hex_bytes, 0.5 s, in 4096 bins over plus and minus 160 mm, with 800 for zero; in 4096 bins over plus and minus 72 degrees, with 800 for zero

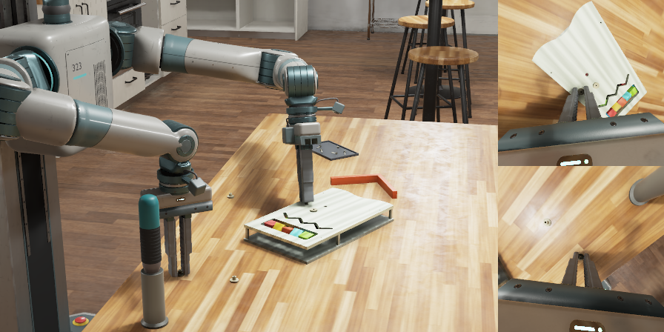R -144 705 1471, 0 100 0, -91 0 -41, 14. L 123 665 1753, 5 96 -27, 20 -27 -94, 16. Base. Camera 720, 0 32 95, 100 1 0

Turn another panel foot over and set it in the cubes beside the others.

800800800800800800E4380B8418219717F87FAFFF800800800
